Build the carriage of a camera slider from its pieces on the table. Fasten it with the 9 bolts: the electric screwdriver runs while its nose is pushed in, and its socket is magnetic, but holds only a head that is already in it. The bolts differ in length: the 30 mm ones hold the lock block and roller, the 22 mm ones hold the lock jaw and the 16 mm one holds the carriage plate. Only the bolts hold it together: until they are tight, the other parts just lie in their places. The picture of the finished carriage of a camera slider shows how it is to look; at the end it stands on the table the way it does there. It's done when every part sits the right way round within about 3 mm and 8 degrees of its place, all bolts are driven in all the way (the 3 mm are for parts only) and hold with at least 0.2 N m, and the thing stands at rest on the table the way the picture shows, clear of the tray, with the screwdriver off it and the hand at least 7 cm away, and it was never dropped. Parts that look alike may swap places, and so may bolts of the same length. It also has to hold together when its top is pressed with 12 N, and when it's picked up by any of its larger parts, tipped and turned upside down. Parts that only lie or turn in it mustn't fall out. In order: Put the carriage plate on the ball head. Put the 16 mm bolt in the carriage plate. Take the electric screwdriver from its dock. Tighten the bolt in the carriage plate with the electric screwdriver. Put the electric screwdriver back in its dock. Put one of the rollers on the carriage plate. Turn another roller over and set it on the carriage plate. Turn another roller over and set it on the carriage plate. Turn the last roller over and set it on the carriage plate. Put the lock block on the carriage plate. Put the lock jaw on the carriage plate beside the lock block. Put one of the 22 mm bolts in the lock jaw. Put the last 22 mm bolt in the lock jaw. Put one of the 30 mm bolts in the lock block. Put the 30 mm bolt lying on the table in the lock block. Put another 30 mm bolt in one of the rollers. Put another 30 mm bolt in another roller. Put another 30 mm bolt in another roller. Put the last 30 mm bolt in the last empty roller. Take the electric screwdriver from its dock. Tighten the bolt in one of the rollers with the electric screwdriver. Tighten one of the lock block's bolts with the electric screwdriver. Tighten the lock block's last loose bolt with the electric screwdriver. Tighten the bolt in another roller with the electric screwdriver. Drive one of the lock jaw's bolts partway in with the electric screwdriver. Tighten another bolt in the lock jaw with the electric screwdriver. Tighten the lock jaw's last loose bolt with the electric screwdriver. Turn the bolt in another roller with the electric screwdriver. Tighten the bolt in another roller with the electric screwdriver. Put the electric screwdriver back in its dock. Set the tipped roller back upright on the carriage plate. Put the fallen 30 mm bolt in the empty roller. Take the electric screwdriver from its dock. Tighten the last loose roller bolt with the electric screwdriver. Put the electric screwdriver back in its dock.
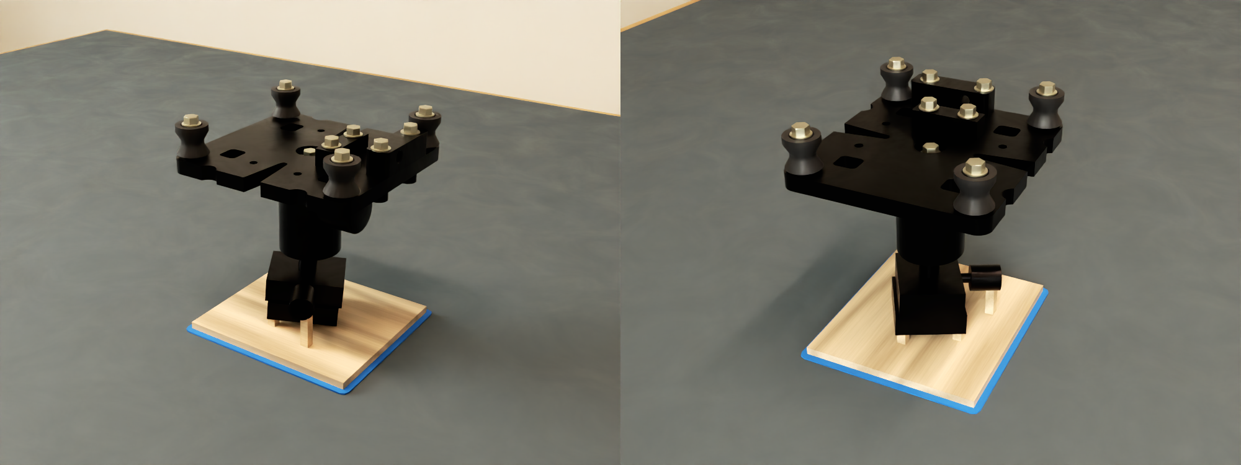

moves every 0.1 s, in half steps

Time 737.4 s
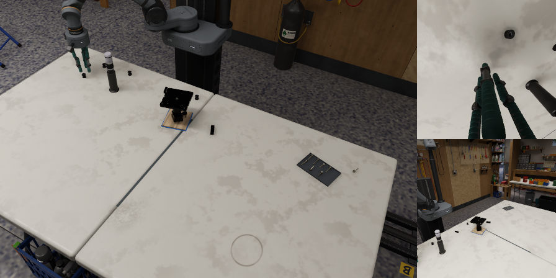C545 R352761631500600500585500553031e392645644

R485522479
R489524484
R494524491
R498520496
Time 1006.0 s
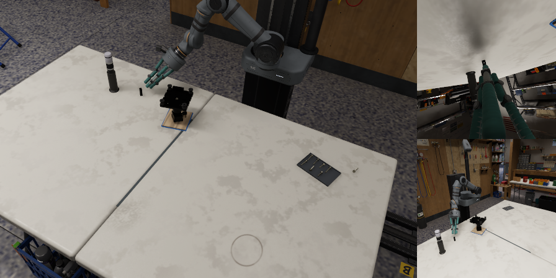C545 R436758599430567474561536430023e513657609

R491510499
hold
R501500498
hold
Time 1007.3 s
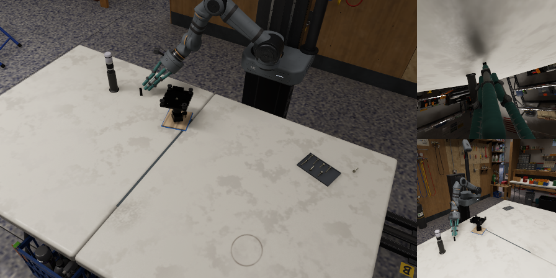C545 R433761599430567474561537430023e511659608

R480520494
R483518494
R489510495
hold
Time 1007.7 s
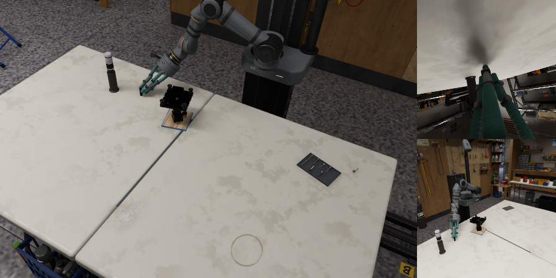C545 R430764598430567474561537430023e508662608

hold
R502498501500500500478
hold
R500500500
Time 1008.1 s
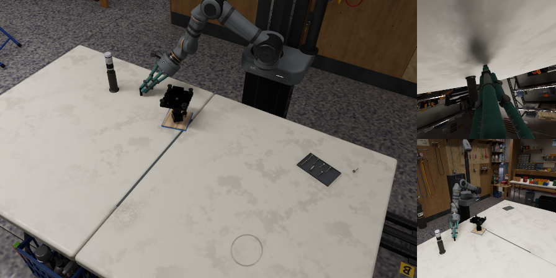C545 R430764598430567474561537430016e508662608

hold
hold
hold
hold
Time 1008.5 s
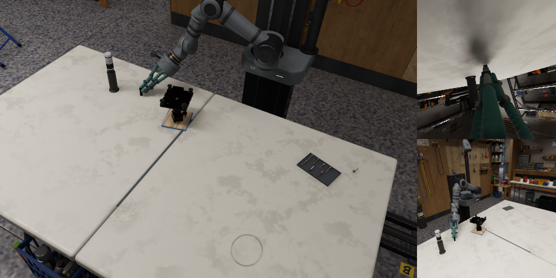C545 R430764598430567474561537430015e508662608

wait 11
R500496500
R501478498
R497460489497498501500
R492446460488490500500
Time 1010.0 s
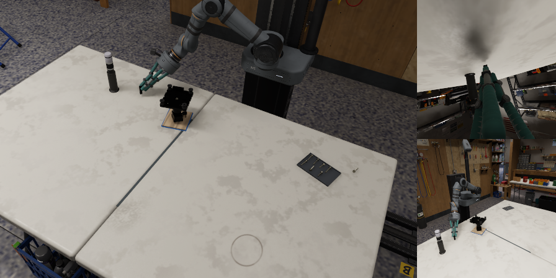C545 R430759597430567474561536430015e509659607

R485440434479484496500
R482442420474480496500
R483444414473478497500
R486442413472478499500
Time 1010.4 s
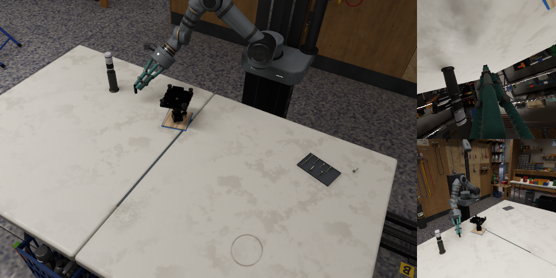C545 R427747581436562455571524434015e506652605

R490442411472478496500
R494442409471478494500
R501444408473476490500
R513446409474474486500
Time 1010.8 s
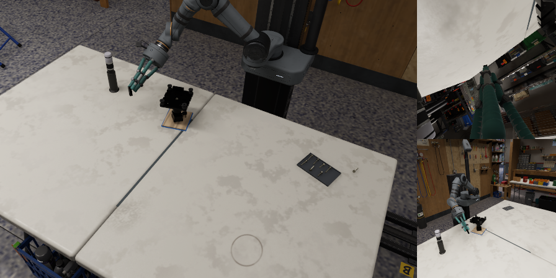C545 R426735562448555434581508443015e502650602

R526446410475472480500
R536450412478468472500
R547456418482466465500
R559466433486468458500
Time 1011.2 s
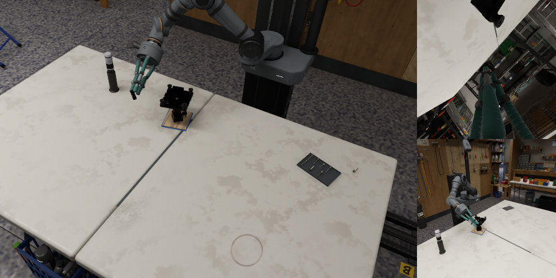C545 R433725543475551418591484462015e496649600

R569474447491470454500
R572480460500470451500
R572488476510472447500
R571496495521478445500
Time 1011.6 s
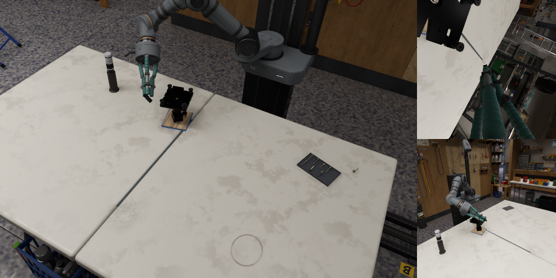C545 R448720535511555417585452479015e490650598

R568502512528484444500
R565506524537488445500
R561510534544490445500
R556512542552496448500
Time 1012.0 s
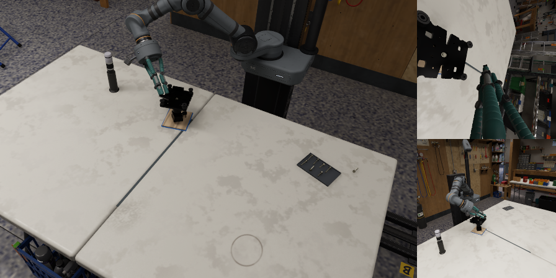C545 R462721539541564435563428470015e485653595

R545514549559504452500
R533518554566512459500
R521520553566516466500
R513518551565518472500
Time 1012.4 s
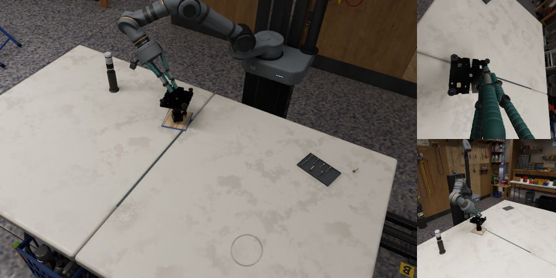C545 R469725550558572462537435433015e481657592

R509514546559518478500
R508512540549514481500
R506512532540512485500
R503518521530508490500
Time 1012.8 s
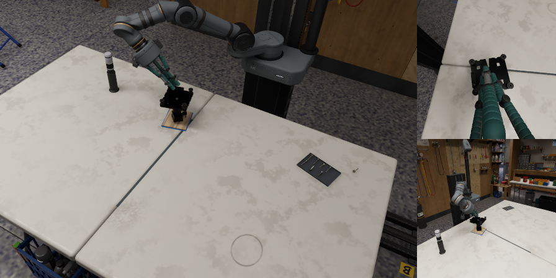C545 R470727559564574483521461410015e478663589

R503526514519504493500
R503530507
R499526502
R497514501
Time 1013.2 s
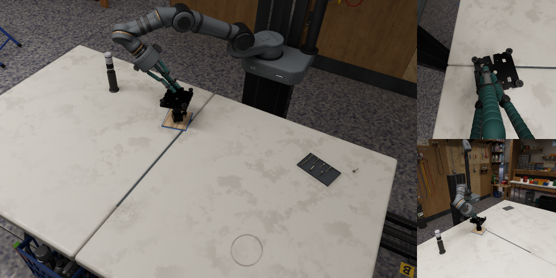C545 R471733561567573488518468407015e476668588

hold
R500500500
hold
hold
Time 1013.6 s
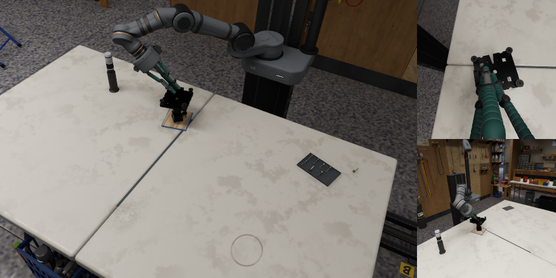C545 R470733561567574487518468407015e476668588

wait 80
R500500500500502500500
R500500500500504504500
R503502499498504506500
R504504498
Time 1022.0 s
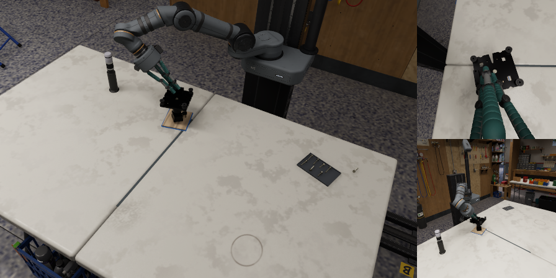C545 R471733561565575485516468407015e477665588

R501508498
R500510500
R501510503
R502508501
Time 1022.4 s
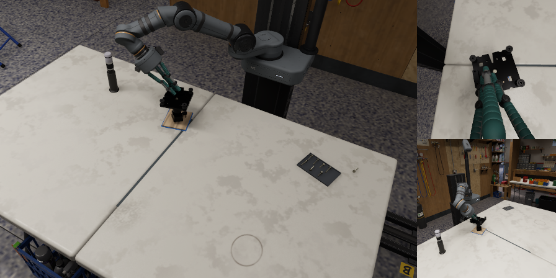C545 R471735561564575485517468407015e478665588

R500506500
hold
hold
R500500500
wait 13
R498500499
hold
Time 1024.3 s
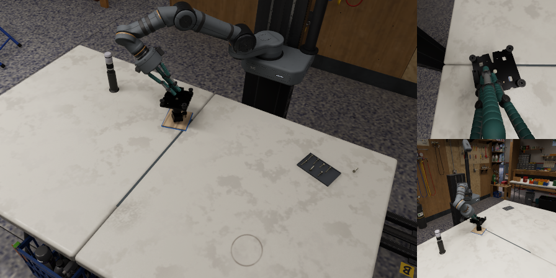C545 R471736561564575485517468407015e478665588

R498500499
hold
hold
hold
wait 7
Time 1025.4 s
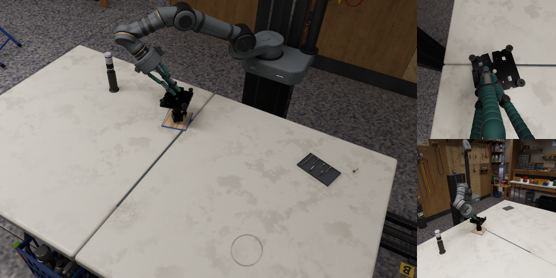C545 R471736561564575485517468407015e477666588

R500500500500500500514
R500500500500500500505
hold
hold
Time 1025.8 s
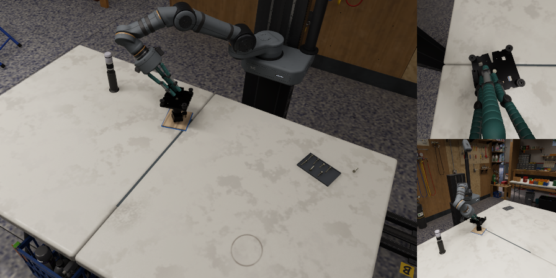C545 R471736561564575485517468407020e477666588

hold
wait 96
R494492501
R487482501
R485472502
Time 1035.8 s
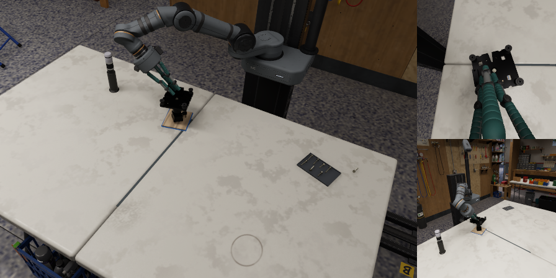C545 R469734561564575486517468407020e477666588

R489468503
R493468500
R494474501
R497484501
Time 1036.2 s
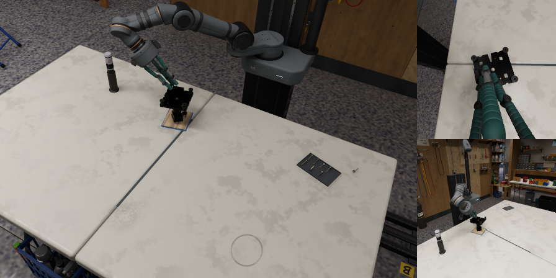C545 R467727561564576486517468407021e475667590

hold
hold
hold
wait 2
B500505500
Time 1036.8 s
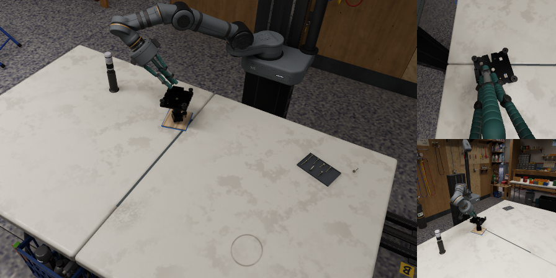C545 R467727561564575485517468407021e475667590

B500513500
B500524500
R504498498 B500534500
B501543500
